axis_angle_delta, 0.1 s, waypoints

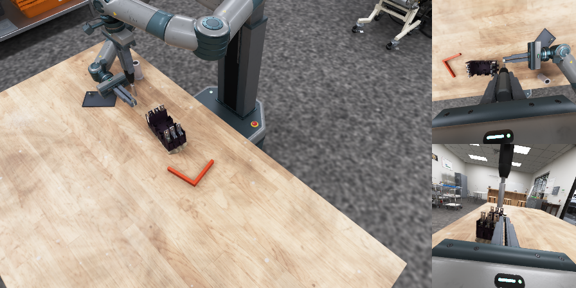R 619 80 126, 0 100 0, 100 0 -1, 5. L 600 90 306, -2 0 -100, 0 -100 0, 29. Base. Camera 1005 968 1083, -41 -42 -81, -72 70 0

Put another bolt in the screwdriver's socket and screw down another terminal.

right position: 0.0 -0.1 0.0; gripper: 0.0
left position: 0.0 0.0 0.1; rotation: -0.39 -0.18 -0.91 0.5; gripper: 0.0
base: 0.0 -0.1 0.0
